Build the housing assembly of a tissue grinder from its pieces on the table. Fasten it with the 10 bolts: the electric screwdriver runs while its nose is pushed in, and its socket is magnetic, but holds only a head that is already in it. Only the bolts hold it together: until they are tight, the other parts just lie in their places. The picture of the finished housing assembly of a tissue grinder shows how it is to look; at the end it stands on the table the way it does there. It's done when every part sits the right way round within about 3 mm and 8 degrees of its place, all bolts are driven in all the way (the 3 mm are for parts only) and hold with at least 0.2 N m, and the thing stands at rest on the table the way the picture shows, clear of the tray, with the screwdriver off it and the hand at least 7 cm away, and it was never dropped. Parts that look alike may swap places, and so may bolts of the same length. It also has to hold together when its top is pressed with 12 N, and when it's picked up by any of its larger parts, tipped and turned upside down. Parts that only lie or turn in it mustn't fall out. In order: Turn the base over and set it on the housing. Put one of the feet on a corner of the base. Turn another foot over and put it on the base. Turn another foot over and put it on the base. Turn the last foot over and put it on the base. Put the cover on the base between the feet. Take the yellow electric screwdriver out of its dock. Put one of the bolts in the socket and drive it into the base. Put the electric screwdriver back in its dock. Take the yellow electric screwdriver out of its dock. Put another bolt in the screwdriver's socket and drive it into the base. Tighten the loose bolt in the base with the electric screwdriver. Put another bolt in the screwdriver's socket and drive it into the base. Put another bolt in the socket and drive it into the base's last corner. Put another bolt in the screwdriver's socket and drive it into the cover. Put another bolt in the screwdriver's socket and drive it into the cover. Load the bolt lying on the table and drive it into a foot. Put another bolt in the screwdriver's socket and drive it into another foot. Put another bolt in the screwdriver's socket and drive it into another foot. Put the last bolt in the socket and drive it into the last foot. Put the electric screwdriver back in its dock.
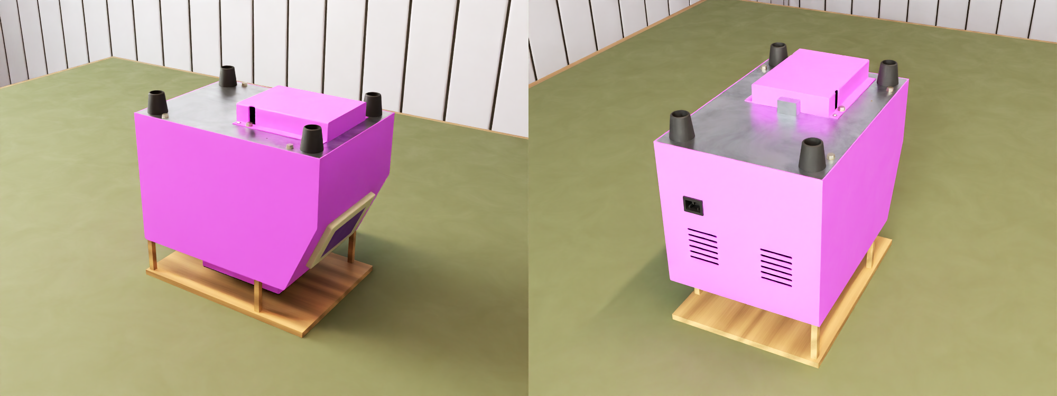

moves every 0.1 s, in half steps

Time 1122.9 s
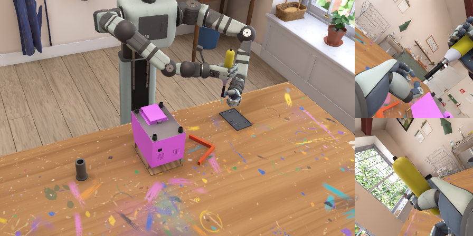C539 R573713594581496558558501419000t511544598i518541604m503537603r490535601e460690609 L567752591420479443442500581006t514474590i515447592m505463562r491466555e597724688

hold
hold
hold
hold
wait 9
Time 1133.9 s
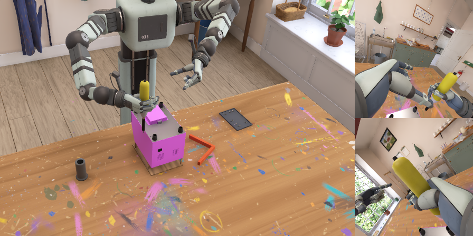C539 R495719538594496535535499406000t511545598i518541604m503537603r490535601e413700602 L514705548417534457454500589061t513511603i513411604m505463562r491466555e566679658

R527498511
R529500511
R527500511
R519508510
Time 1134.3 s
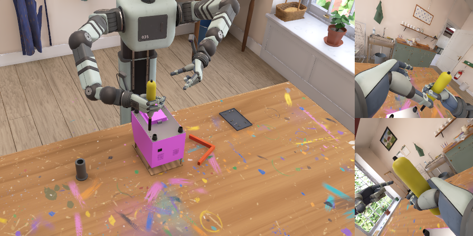C539 R501720539593497535535499406000t511545598i518541604m503537603r490535601e416700602 L514705548417534457454500589061t513511603i513411604m505463562r491466555e566679658

R511514507
R505516506
R501512506
R501508506
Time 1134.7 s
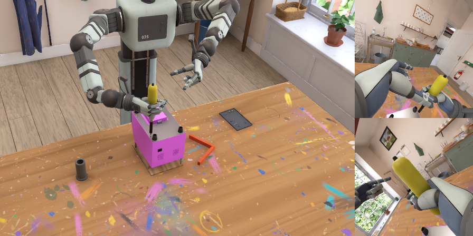C539 R502723540594496535535499406000t511545598i518541604m503537603r490535601e417702601 L514705548417534457454500589061t513511603i513411604m505463562r491466555e566679658

R501504506
hold
R500500504
R500498504
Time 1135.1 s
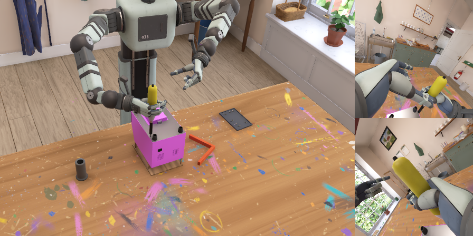C539 R502724540594497535535499406000t511545598i518541604m503537603r490535601e417703601 L514704548417534457454500589061t513511603i513411604m505463562r491466555e566679658

L500498504
hold
hold
hold
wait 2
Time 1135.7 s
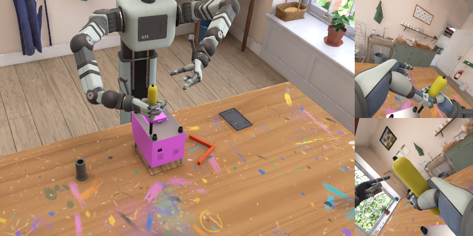C539 R502724540594497535535499406000t511545598i518541604m503537603r490535601e417703601 L514705548417534457454500589061t513511603i513411604m505463562r491466555e566679658

hold
hold
hold
hold
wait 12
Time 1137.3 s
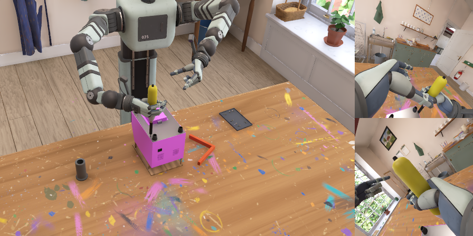C539 R502724540594497535535499406000t511545598i518541604m503537603r490535601e417703601 L514704548417534457454500589061t513511603i513411604m505463562r491466555e566679658

hold
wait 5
R500498504
hold
R501500506
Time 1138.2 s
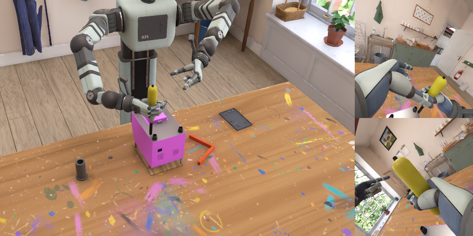C539 R502725540594497535535499406000t511545598i518541604m503537603r490535601e417703601 L514705548417534457454500589061t513511603i513411604m505463562r491466555e566679658

R501502506
R500502504
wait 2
R501496506
hold
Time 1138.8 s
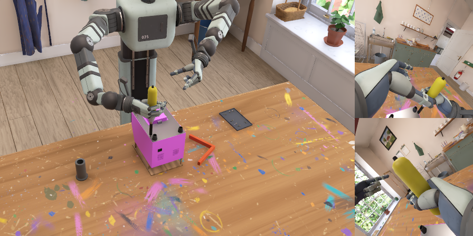C539 R502726540594497535535499406000t511545598i518541604m503537603r490535601e418704601 L514705548417534457454500589061t513511603i513411604m505463562r491466555e566679658

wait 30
Lt500498500i500501500
R502498504 L498498502t500495501i500504501
R500500504 L494500501t500491501i500507501
R500500504 L488504499t500489501i500507500
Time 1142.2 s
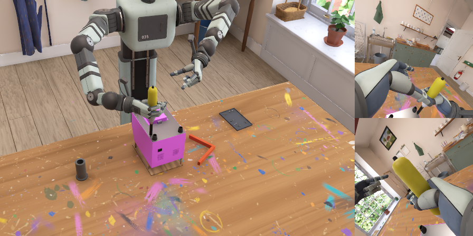C539 R502726540593497535535499406000t511545598i518541604m503537603r490535601e418704601 L514705548417534457454500589053t513506604i513418606m505463562r491466555e566679658

R500502504 L483506496t500491500i500507499
R501504506 L481506492t500494499i500506499
R501506506 L479508492t500496499i500501499
R500504504 L477508494t500499500i500502500
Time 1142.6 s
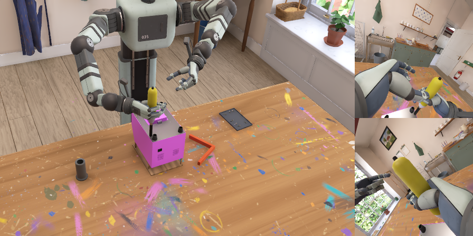C539 R502727540594496535535499406000t511545598i518541604m503537603r490535601e418705601 L509707545417534457454500589039t513496605i513426605m505463562r491466555e563680655

R500506504 L479508492t500499500
R500508504 L479508490t500494500i500507500m500500499r500500499
L479508490t500489500i500511500m500500497r500500497
L479508490t499500500i500499500m500500501r500500501
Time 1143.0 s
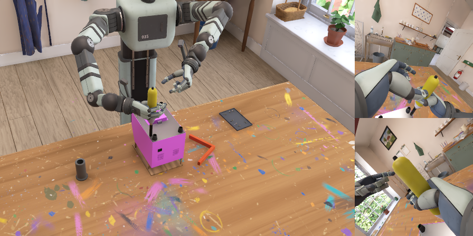C539 R502728540594497535535499406000t511545598i518541604m503537603r490535601e418705601 L504709543417534457454500589030t513490605i513433605m505463561r491466554e558682652

L479508490t500504500m500500501r500500501
L479508492
L479508492
L485506494
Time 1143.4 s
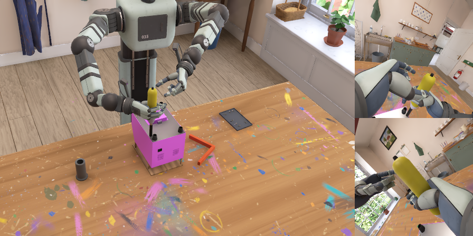C539 R502728540594497535535499406000t511545598i518541604m503537603r490535601e418705601 L500711540417534457454500589036t513494605i513428605m505463562r491466555e554684649

L492502497
L498500500
hold
hold
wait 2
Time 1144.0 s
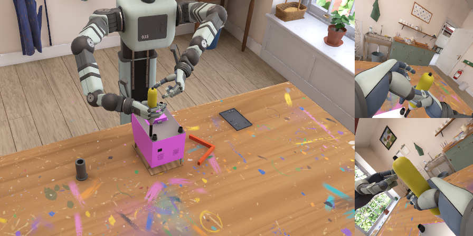C539 R502728540594497535535499406000t511545598i518541604m503537603r490535601e418705601 L498711540417534457454500589036t513494605i513428605m505463562r491466555e553685648

hold
hold
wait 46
Lt500498500i500502500
L496500502t500496500i500503500
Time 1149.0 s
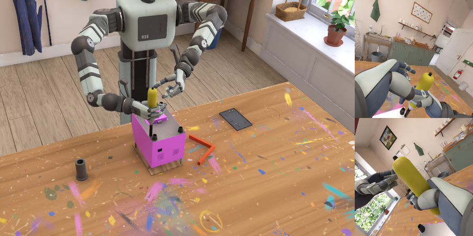C539 R502728540594497535535499406000t511545598i518541604m503537603r490535601e418705601 L498711540417534457454500589035t513493605i513429605m505463562r491466555e553684648

L492502501t501485499i501515499m500500498r500500499
L487506495t502473495i502526495m500500497r500500497
L483506494t499502500i499497500m500500501r500500501
L481508492m500500502
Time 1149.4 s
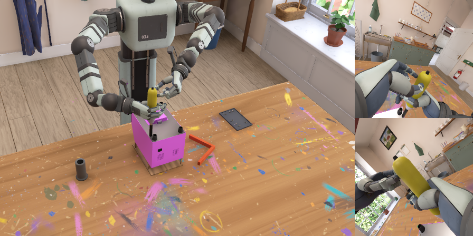C539 R502728540594497535535499406000t511545598i518541604m503537603r490535601e418705601 L495713538417534457454500589016t513480604i513440605m505463561r492467555e550686647

L481506494i499483502r500500502
L485506496i500494500
L492502499i500499500
hold
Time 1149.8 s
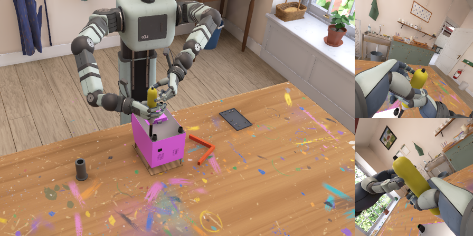C539 R502728540594497535535499406000t511545598i518541604m503537603r490535601e418705601 L492714537417534457454500589031t512491605i513430606m505463562r491467556e547687645

hold
Lt501497500i500501500
L500500502t501495500i500504500
Li500504500
Lt500496500i500505500
L502498504t500499500i500502500
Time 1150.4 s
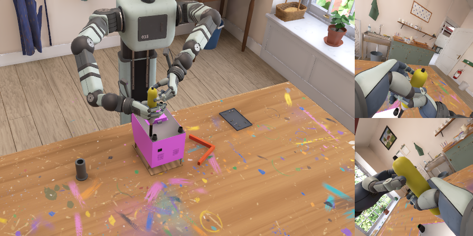C539 R502728540594497535535499406000t511545598i518541604m503537603r490535601e418705601 L492714536417534457454500589024t513486605i513434606m505463562r491467556e547688645

Lt500489498i501512498m500500499r500500499
Lt501478494i502522494m500500497r500500497
Lt502475493i503524493
Lt500495499i500506499m500500501r500500501
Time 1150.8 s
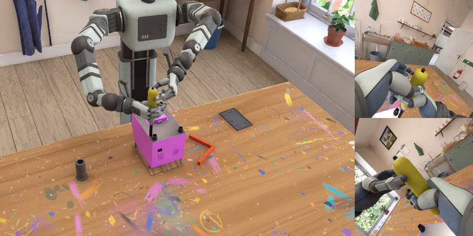C539 R502728540594497535535499406000t511545598i518541604m503537603r490535601e418705601 L492714536417534457454500589016t513481604i513440605m505463560r492467553e547688645

Lt502481495i503520495m500500501r500499500
Lt503468487i504532486m500500498r500499498
Lt504464484i505535483
Lt504463483i504536482r500500498
Lt504464484m500500497r500500498
Lr500500498
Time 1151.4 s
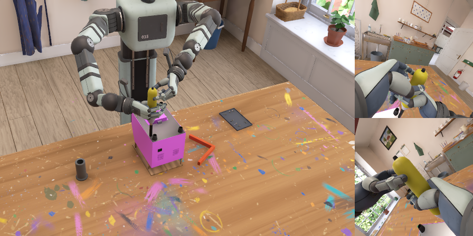C539 R502728540594497535535499406000t511545598i518541604m503537603r490535601e418705601 L492714537417534457454500589015t513480604i514441605m505463558r491466551e547688645

Lm500500497r500500498
Lt504464483m500500498r500499498
Lm500500498r500499498
Lm500499498r500499498
hold
Lr500499499
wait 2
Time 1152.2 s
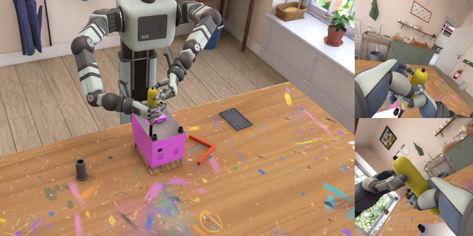C539 R502727540594497535535499406000t511545598i518541604m503537603r490535601e418705601 L492714537417534457454500589016t513480604i514441605m505462553r491464547e547688645

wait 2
R500506504
hold
R500508504 L502500502
L500502502
R500508504 Lt505464483
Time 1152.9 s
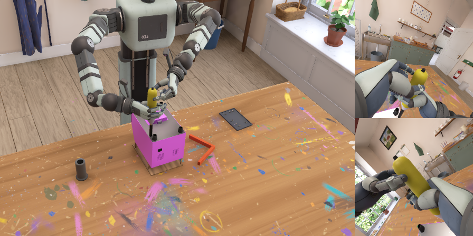C539 R502728540594497535535499406000t511545598i518541604m503537603r490535600e418706601 L492714536417534457454500589016t513480604i514441605m505462553r491464547e547688645

L502500504
L502500504
hold
R500508504 L500500502
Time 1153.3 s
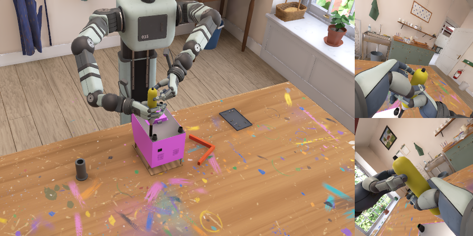C539 R502728540594497535535499406000t511545598i518541604m503537603r490535600e418706601 L492715536417534457454500589016t514480604i514441605m505462553r491464547e547688645

hold
L500500504
hold
R502508504 L502500504
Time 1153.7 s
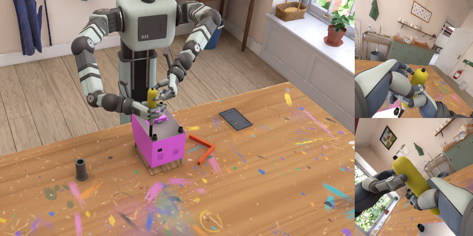C539 R502728540594497535535499406000t511545598i518541604m503537603r490535600e418706601 L492715537417534457454500589016t514480604i514441605m505462553r491464547e547688645

hold
R500508504
hold
L500500502
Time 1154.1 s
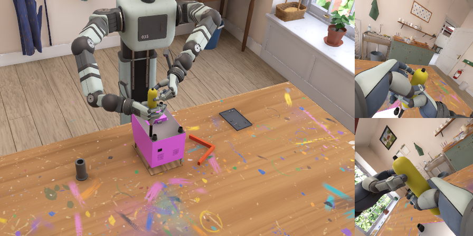C539 R502728540594498535535499406000t511545598i518541604m503537603r490535600e418706600 L492715537417534457454500589016t514480604i514441605m505462553r491464547e547688645

R500508504
L500500504
L502500504
R502508504 L502500504
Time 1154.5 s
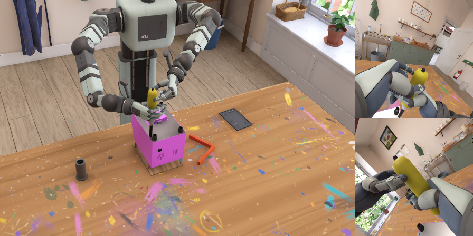C539 R502729540594498535535499406000t511545598i518541604m503537603r490535600e418706600 L492715537417534457454500589016t514480604i514441605m505462553r491464547e547688645

hold
R500508504 L500502502
R500508504
Li505536483
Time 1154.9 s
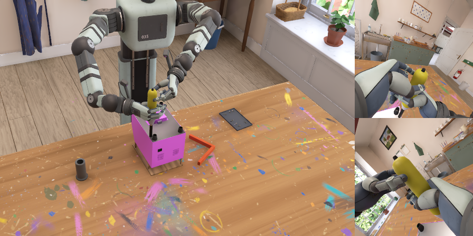C539 R502729540594498535535499406000t511545598i518541604m503537603r490535600e419706600 L492715537417534457454500589016t514480604i514441605m505462553r491464547e547688645

hold
R500508504
hold
hold
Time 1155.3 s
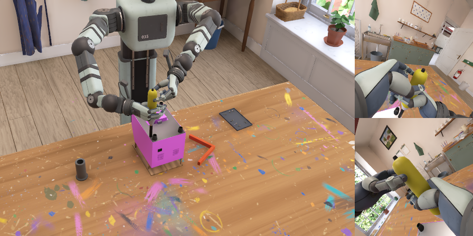C539 R502729540594497535535499406000t511545598i518541604m503537603r490535600e419707600 L492715537417534457454500589016t513480604i513440605m505462553r491464547e547688645

hold
hold
L502500504
hold
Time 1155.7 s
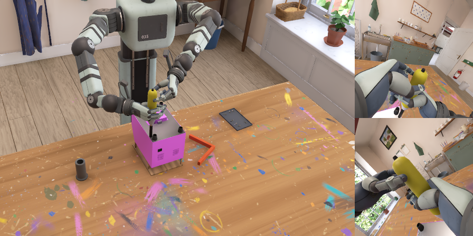C539 R502729540593497535535499406000t511545598i518541604m503537603r490535600e419707600 L492716537417534457454500589016t513480604i513440605m505462553r491464547e547688645

R500506504502500500500
hold
Lt504464483
hold
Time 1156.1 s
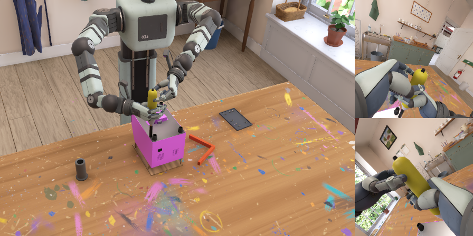C539 R502729540593497536536499407000t511545598i518541604m503537603r490535601e419707600 L492716537417534457454500589016t513480604i512441605m505462553r491464547e547688645

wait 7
R500504504 L500498502
R500502504 L500496502
R500500504 L500494504t504465485i506534484
R500498504 L502494504t502482495i503518495
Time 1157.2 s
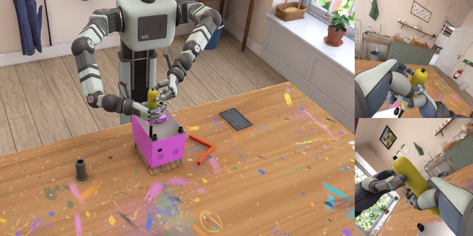C539 R502729540593497535535499407000t511545598i518541604m503537603r490535601e419706600 L492715537417534457454500589016t513480604i513441605m505462553r491464547e547688645

R500498504 L502492504t501500500i500501500
Lt500501500i499500500
R500500504 Li499500500
Lt500500499i500500499
Lt500501500i500499500
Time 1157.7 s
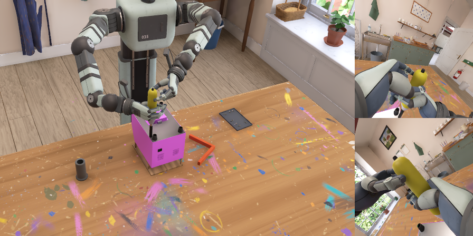C539 R502728540594497535535499406000t511545598i518541604m503537603r490535601e418706601 L492714536417534457454500589020t513482604i512438605m505462553r491464547e547688645

L507496507t501505500i501495500m500500501r500500501
L517492512t501509500i501491500m500501504r500501504
L532486519t500510500i500489500m500502506r500502505
L547480525i500494500m500501506r500502506
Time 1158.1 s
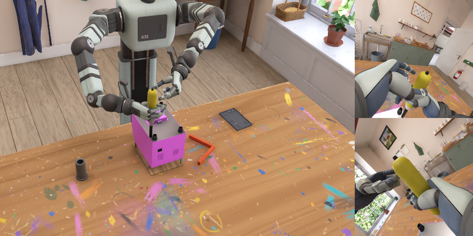C539 R502728540593497535535499406000t511545598i518541604m503537603r490535601e418706601 L497712539417534457454500589033t513491604i513428605m505464558r491465551e550686647

L558474532i500499500m500500505
L566472537t500501500r500501503
L562474536
L549480527m500500501r500500501
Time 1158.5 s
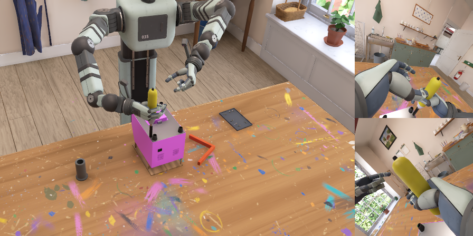C539 R502728540593497535535499406000t511545598i518541604m503537603r490535601e418706601 L510707546417534457454500589035t513493604i513428605m505464562r492467555e562680654

R500500504 L528488517
hold
hold
hold
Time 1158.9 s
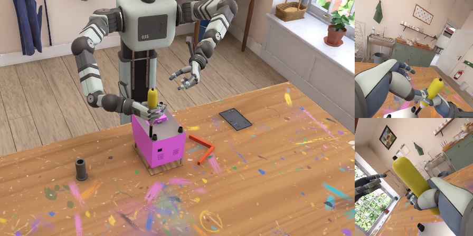C539 R502729540593497535535499406000t511545598i518541604m503537603r490535601e418706600 L512706547417534457454500589035t513493604i513428605m505464562r492466555e564679656

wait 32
Rr501499499
hold
hold
hold
Rr500499500
Rr499500500
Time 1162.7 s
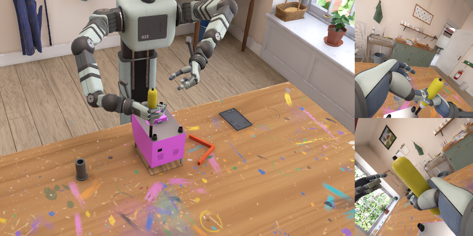C539 R502729540593497535535499406000t511545598i518541604m503537603r490536600e418706601 L512706547417534457454500589035t513493604i513428605m505464562r492466555e564679656

hold
Rr501498499
hold
hold
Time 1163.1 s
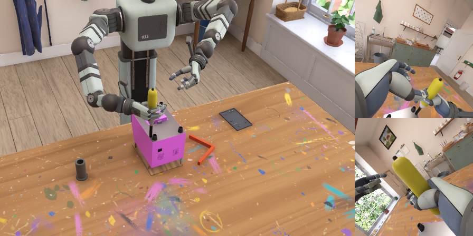C539 R502729540593497535535499406000t511545598i518541604m503537603r491536601e418706601 L512706547417534457454500589035t513493604i513428605m505464562r492466555e564679656

Rr500499500
hold
hold
hold
hold
hold
hold
hold
hold
hold
Rr501498499
Rt506519488
hold
Rr500499499
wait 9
Rr499500500
hold
hold
Rr501499500
Rr501498500
hold
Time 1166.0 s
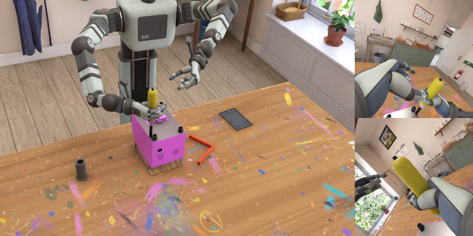C539 R502729540594497535535500406000t511545598i518541604m503537603r490536601e418706601 L512706547417534457454500589035t513493604i513428605m505464562r492466555e564679656

hold
Rt506519489
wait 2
Lt500501501i500498501
Lt500506501i500493501
Rr501497499 Lt500512500i500487499
Lt500514499i500487498
Lt500511498i500491498
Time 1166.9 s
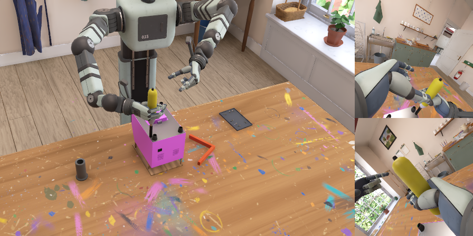C539 R502729540593497535535499406000t511545598i518541604m503537603r490536601e418706601 L512706547417534457454500589053t513505605i512415605m505464562r492466555e564679656

hold
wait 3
Rr501498498
hold
hold
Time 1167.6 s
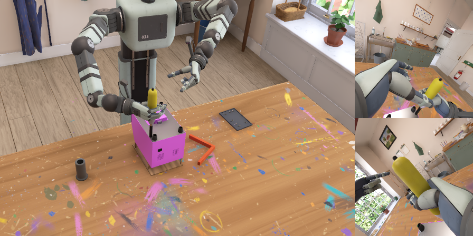C539 R502729540593497535535499406000t511545598i518541604m503537603r491535600e418706601 L512706547417534457454500589060t513511603i512411604m505464562r492466555e564679656

Rr499500500
Rt506519488
hold
Rr501499500
Rr501498499
Rt506519489
